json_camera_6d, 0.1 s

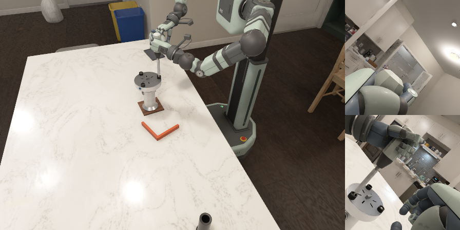R -47 -352 1174, -19 93 33, -65 13 -75, 6, tips 15 26 90, 15 53 92, 5 36 62, -8 34 55. L -83 -358 1034, -33 -79 52, 91 -12 40, 0, tips 31 -52 87, 17 -31 66, 5 -27 62, -7 -23 59. Base. Camera 1613, -1 -71 -70
{"right": {"position": [-0.047, -0.352, 1.174], "rotation": [0.735, 0.354, -0.577, -0.650, 0.129, -0.749], "gripper": 0.006, "thumb": [0.015, 0.026, 0.090], "index": [0.015, 0.053, 0.092], "middle": [0.005, 0.036, 0.062], "ring": [-0.008, 0.034, 0.055]}, "left": {"position": [-0.083, -0.358, 1.034], "rotation": [0.251, -0.605, -0.755, 0.909, -0.121, 0.399], "gripper": 0.000, "thumb": [0.031, -0.052, 0.087], "index": [0.017, -0.031, 0.066], "middle": [0.005, -0.027, 0.062], "ring": [-0.007, -0.023, 0.059]}, "base": [0.000, 0.000, 0.000]}

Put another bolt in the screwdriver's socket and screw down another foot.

{"right": {"position": [-0.047, -0.352, 1.174], "rotation": [0.735, 0.355, -0.577, -0.650, 0.129, -0.749], "gripper": 0.006, "thumb": [0.014, 0.026, 0.091], "index": [0.015, 0.053, 0.092], "middle": [0.005, 0.036, 0.062], "ring": [-0.008, 0.034, 0.055]}, "left": {"position": [-0.084, -0.357, 1.034], "rotation": [0.250, -0.609, -0.753, 0.909, -0.119, 0.399], "gripper": 0.000, "thumb": [0.029, -0.062, 0.081], "index": [0.017, -0.037, 0.043], "middle": [0.005, -0.038, 0.044], "ring": [-0.008, -0.034, 0.041]}, "base": [0.000, 0.000, 0.000]}
